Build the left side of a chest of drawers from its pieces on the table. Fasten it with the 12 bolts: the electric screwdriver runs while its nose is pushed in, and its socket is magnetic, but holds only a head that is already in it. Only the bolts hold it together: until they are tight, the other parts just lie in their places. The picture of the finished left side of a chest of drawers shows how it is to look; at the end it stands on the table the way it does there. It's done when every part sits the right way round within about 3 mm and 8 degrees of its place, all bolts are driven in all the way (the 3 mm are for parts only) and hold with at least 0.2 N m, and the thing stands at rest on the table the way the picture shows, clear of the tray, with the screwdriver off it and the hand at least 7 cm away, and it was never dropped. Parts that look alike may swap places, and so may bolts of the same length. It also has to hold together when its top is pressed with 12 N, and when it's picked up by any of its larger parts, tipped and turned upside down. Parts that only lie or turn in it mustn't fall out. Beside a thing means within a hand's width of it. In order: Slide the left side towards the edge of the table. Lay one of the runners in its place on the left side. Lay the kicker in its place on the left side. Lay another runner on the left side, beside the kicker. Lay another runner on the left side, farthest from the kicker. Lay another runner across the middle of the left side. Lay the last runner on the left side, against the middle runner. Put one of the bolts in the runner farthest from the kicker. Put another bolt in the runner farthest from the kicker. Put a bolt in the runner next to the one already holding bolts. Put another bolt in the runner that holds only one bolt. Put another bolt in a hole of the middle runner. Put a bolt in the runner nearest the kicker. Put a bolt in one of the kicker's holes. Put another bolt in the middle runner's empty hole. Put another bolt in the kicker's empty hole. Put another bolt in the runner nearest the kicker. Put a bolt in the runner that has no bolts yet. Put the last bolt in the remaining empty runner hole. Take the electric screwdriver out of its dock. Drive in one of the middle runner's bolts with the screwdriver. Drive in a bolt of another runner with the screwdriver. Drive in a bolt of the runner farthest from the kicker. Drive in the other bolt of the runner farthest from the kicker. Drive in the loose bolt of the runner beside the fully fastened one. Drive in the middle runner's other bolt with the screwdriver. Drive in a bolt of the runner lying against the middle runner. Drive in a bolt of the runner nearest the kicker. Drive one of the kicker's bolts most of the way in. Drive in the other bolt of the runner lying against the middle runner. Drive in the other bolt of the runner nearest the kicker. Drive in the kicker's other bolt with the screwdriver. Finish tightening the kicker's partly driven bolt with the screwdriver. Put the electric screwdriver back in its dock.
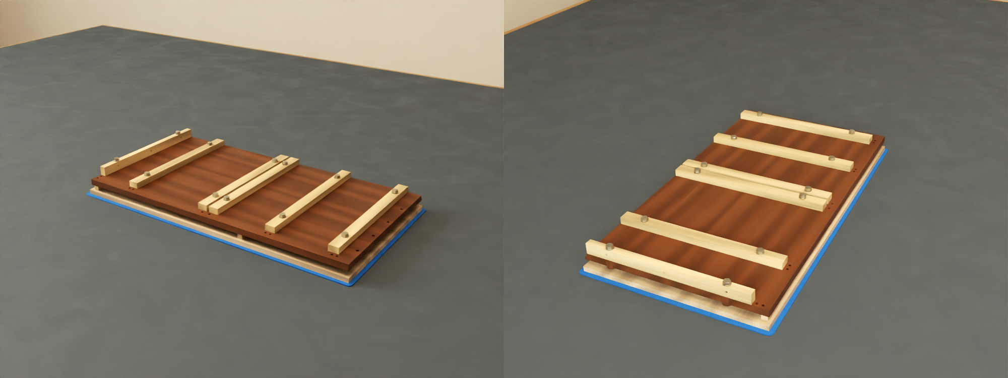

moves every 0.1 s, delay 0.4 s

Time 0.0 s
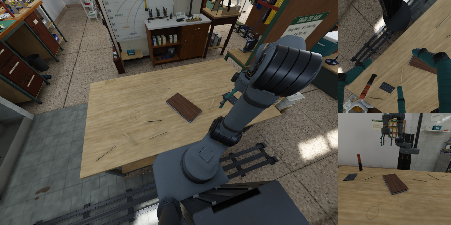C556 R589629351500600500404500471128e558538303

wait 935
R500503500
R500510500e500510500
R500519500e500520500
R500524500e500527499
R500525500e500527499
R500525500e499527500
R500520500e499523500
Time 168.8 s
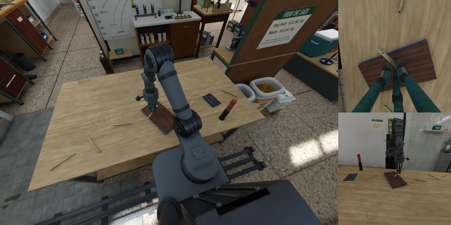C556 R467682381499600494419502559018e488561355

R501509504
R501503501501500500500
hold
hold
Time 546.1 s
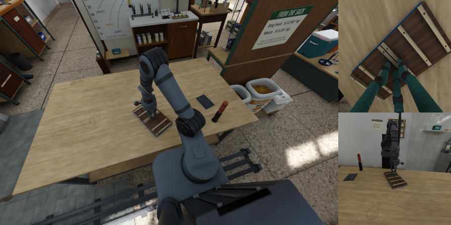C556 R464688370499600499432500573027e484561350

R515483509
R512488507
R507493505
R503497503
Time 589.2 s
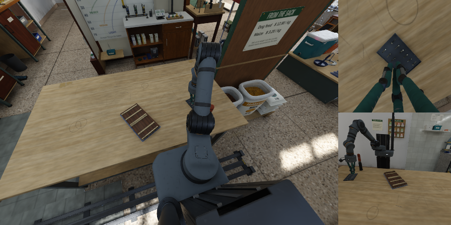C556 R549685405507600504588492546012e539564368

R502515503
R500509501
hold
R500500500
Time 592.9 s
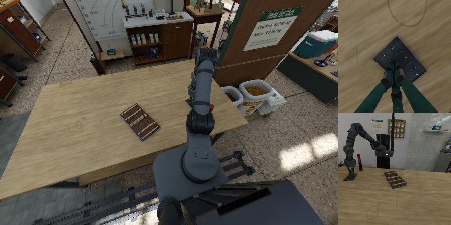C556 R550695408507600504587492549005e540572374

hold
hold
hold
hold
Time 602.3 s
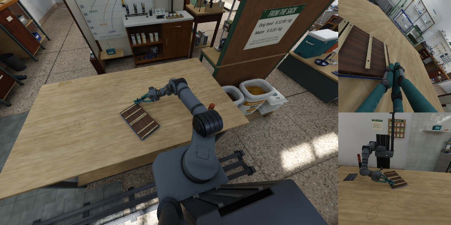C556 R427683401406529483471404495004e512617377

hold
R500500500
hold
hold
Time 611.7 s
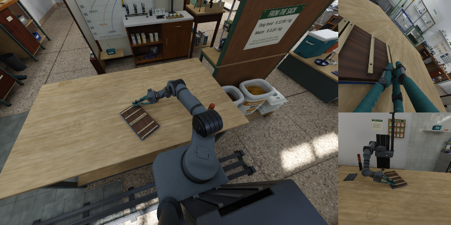C556 R425686399406529483471404495013e510619377

R500498500
R502496500
R506495501500500500494
R509490502
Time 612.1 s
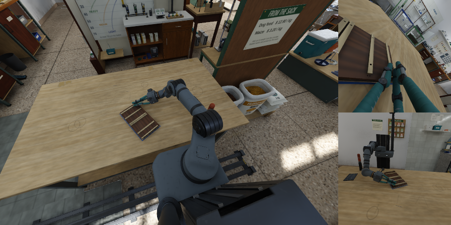C556 R425685399406529483471404495013e510619377

R509485501
R516483502498500497500
R528485502495502491500
R540488504491505483500
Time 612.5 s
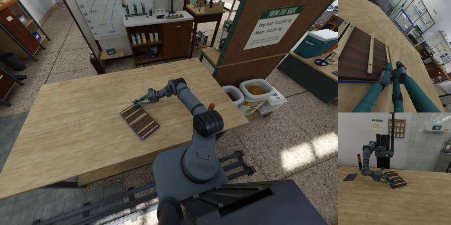C556 R427683400406529484471404495011e512616377

R547493503487508475500
R550498504484513470500
R552500506482517469500
R553501506482520470500
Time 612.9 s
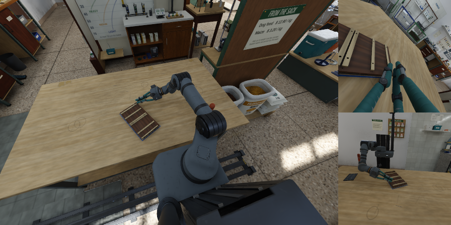C556 R439676401410540485459409503012e519601377

R553502505483523470500
R552502504484526472500
R551501505486529474500
R551502505488531476500
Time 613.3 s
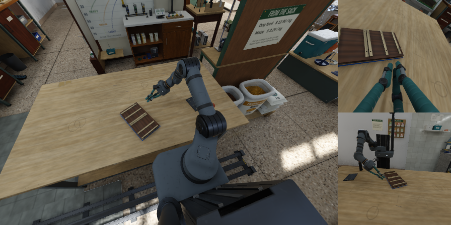C556 R464676403434575491429443542012e523579373

R550503505489533477500
R549504505491535479500
R548504505493537481500
R548504506494538484500
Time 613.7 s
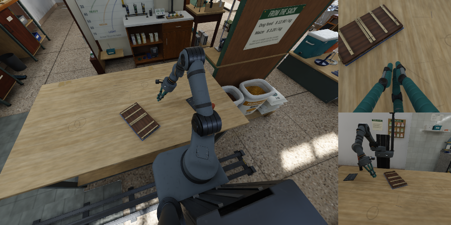C556 R483676405458591496439475575012e524567368

R548503507496539486500
R549503507497540487500
R547502506499540489500
R546503505500540491500
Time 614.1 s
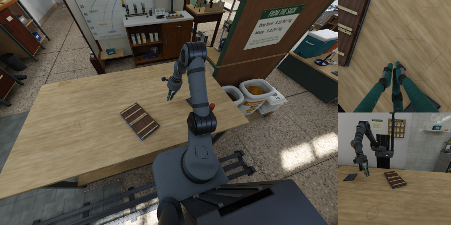C556 R503677407481598501483496598012e524562366

R546504505501540492500
R546505505501537494500
R544506505502532496500
R537506504502522497500
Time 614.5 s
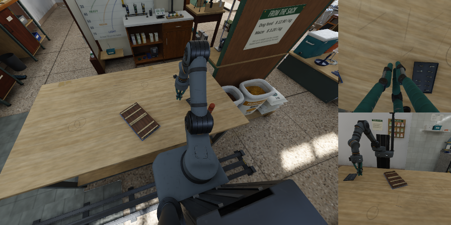C556 R526679409499600504547497588012e528561366

R526507502501511498500
R515506501
R506503501
hold
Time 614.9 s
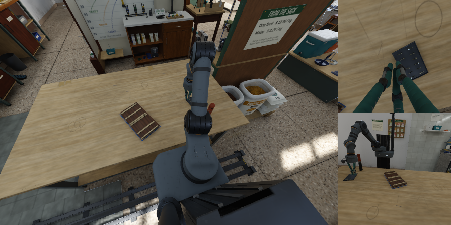C556 R543681411505600505577493563012e534563367

hold
hold
hold
hold
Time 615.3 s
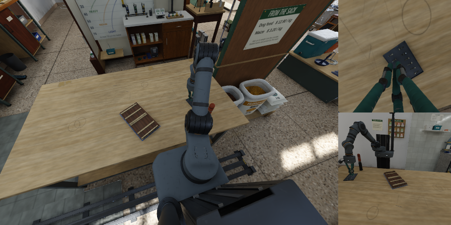C556 R546682411506600505578492562012e537564368

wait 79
R500501500
R501504502500501500500
R503508504500503500500
R504513505500503500500
R504517505500503500500
R502516503
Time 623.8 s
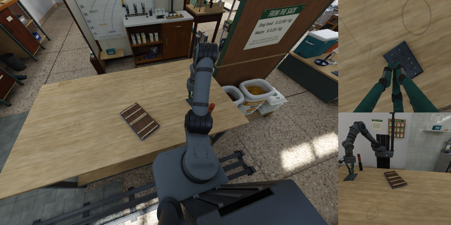C556 R545683411506600505578492562012e537565369

R500512501
R499506501
hold
hold
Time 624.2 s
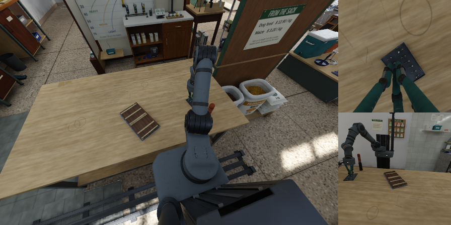C556 R547689413506600504581493558012e538570372

hold
hold
hold
hold
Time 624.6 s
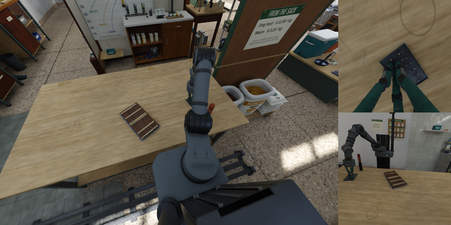C556 R547691413506600505581492558012e538571373

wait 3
R501501500
R501503501
R500504501
R500504500
R500504500
R500504500
R500500500
hold
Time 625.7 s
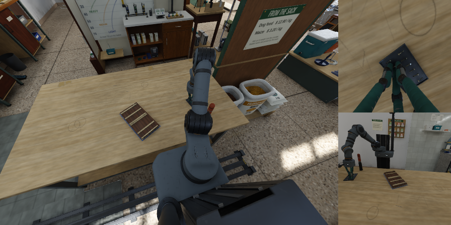C556 R547692413506600505581492558012e538572374

hold
hold
hold
hold
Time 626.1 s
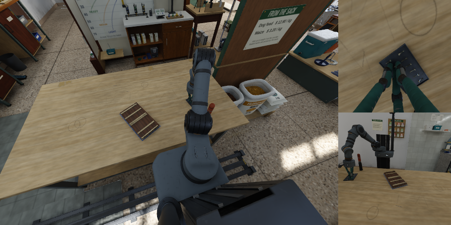C556 R547692413506600505581492558012e538572373

hold
hold
hold
hold
R500500500500500500488
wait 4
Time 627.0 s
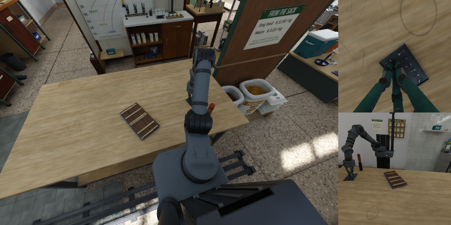C556 R547692413506600505581492558012e538572374

hold
hold
hold
hold
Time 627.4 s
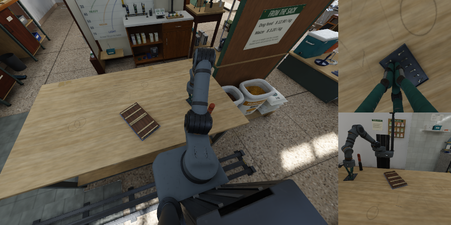C556 R547692413506600505581492558005e538572374

hold
hold
hold
hold
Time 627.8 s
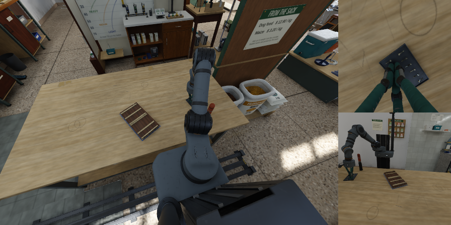C556 R547692413506600505581492558004e538572374

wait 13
R499498500
R497491500
R492483498500499500500
R480479495499495500500
R468479493499489500500
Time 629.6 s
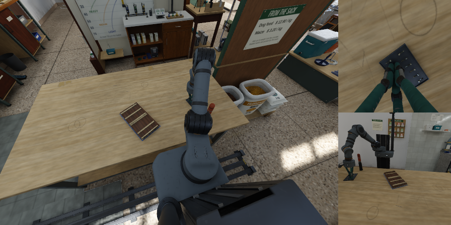C556 R547691413506600505581492558004e538572373

R459484490498479501500
R454488489498470503500
R452492491498466505500
R452493492498464506500
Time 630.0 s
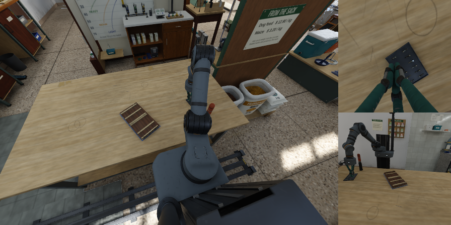C556 R537683411506600505573492568004e532566369

R450495491499463507500
R450496490500463509500
R451496490501463511500
R452496490502464512500
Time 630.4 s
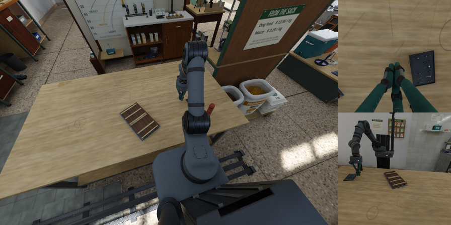C556 R519679408499600504537497593004e523562366

R450496491503465514500
R448497491504466515500
R447498491506467517500
R448498491508469519500
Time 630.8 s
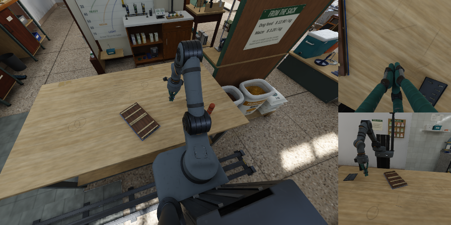C556 R497678403484599501484497599004e517561364

R449497492509470520500
R450497493510472521500
R449498493511474523500e502522508
R449498493513476525500
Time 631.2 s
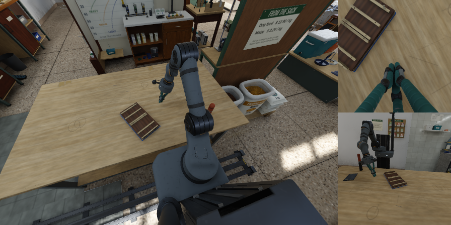C556 R475677399464593496441481579004e514564365

R450498492514479526500
R450498491514481526500
R449500491515483527500
R449501492515486528500
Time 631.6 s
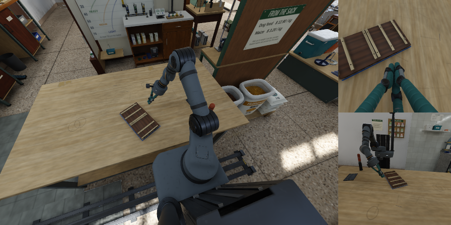C556 R453676395440579490427450545004e513572368

R450502492514489528500
R452503492513492525500
R456507492510495520500
R464511493507497513500
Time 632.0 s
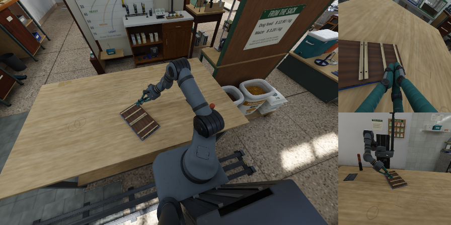C556 R428676390415550485448415510004e509588371

R477514496503500507500
R489514500
R497509501
hold
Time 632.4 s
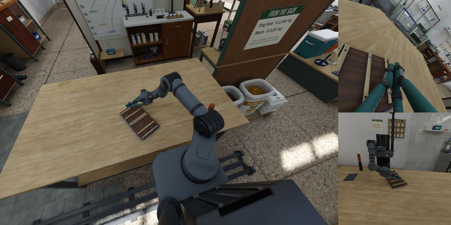C556 R412679387407531482469405495004e500608372

hold
hold
hold
hold
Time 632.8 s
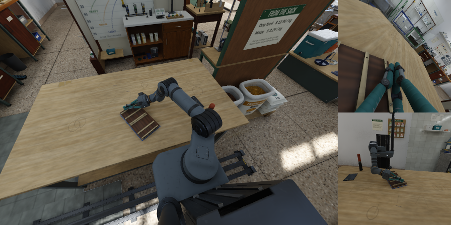C556 R409682386406529483471404495004e498613371

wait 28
R499500500
R498500498
R496501495
R495502492
R494503491
R493503491
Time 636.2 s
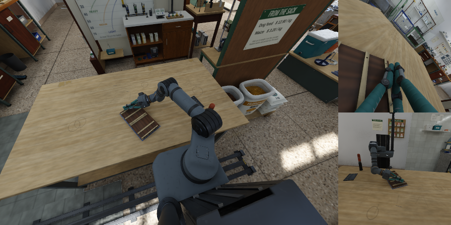C556 R409682386406529483471404495004e498612371

R493504491
R495504494
R498504498
R500502500
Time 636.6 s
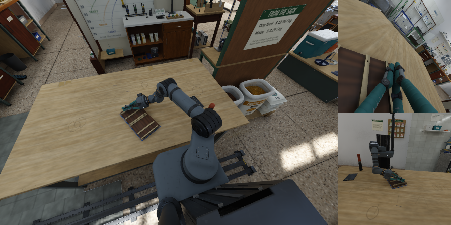C556 R407683383406529483471404495004e495613369

hold
hold
R500500500
hold
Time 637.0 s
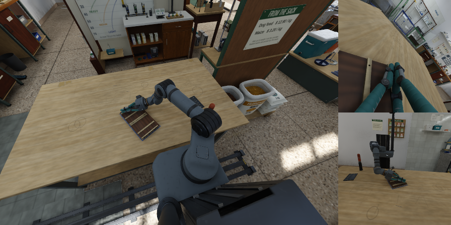C556 R405685381406529483471404495004e494614369

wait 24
R500500499
hold
hold
hold
hold
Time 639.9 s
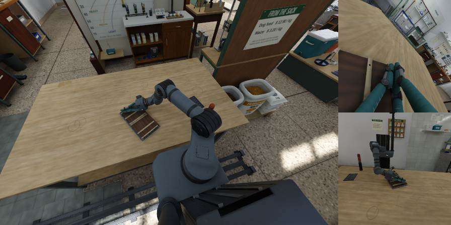C556 R405685381406529483471404495004e494614369

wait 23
R500501500
R500503500
R500504500
R500503500
hold
hold
hold
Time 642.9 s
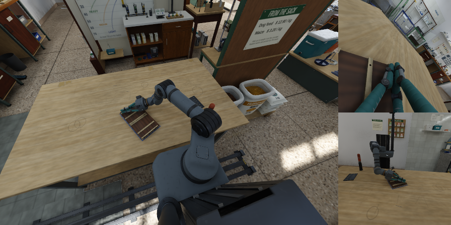C556 R405686381406529483471404495004e494615369

hold
hold
hold
hold
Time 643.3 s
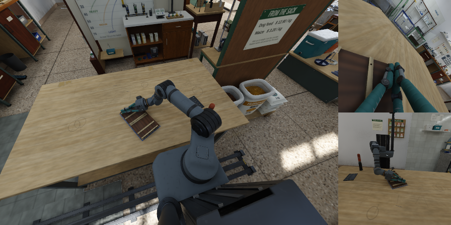C556 R405686381406529483471404495004e494615369

hold
hold
hold
hold
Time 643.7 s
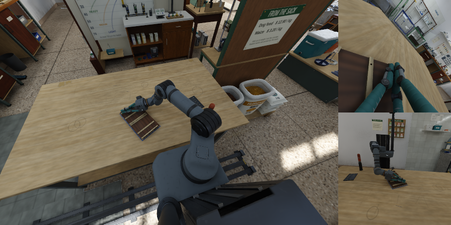C556 R405686381406529483471404495004e494615369

R500500501500500500514
R500499501500500500503
R500499500500500500506
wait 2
R499499500
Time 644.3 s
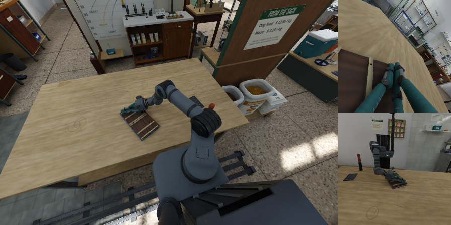C556 R405686381406529483471404495010e494615369

hold
R500498500
R500497500501500500504
R504495501
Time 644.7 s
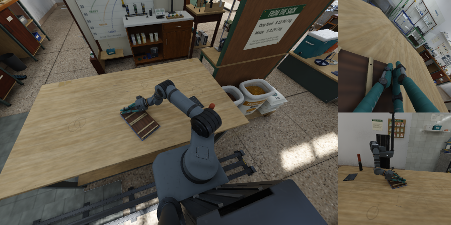C556 R405686381406529483471404495013e494614369

R507494501
R507486501
R502477500499499500497
R499481500
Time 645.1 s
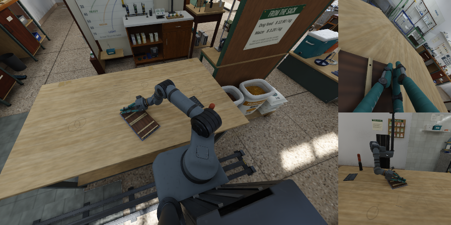C556 R406685381406529484471404494016e494613369

hold
R500500499500500500500
R500500500
hold
